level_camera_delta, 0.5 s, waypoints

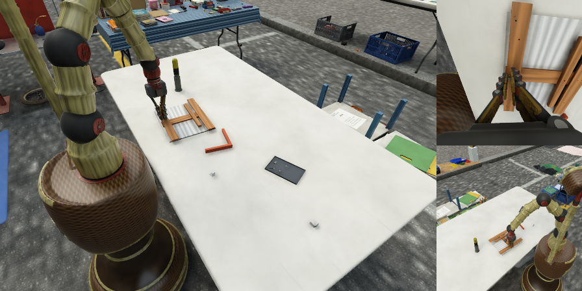R -294 758 1056, 6 99 -10, 84 0 55, 6. Base. Camera 814, 0 68 74, 100 1 0

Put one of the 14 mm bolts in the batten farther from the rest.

R502506498500500500494 B500500500
